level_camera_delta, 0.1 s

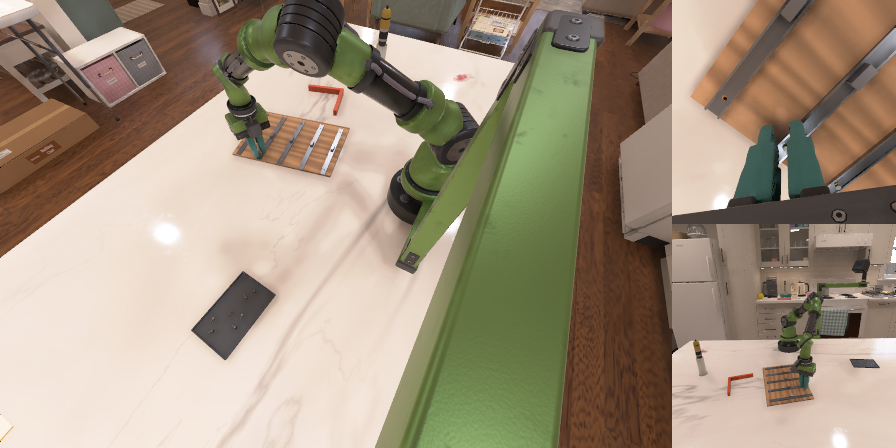R -230 505 546, -1 100 1, 82 0 57, 13. Camera 530, 0 87 50, 100 0 0

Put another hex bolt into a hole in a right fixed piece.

R500499500500500500500
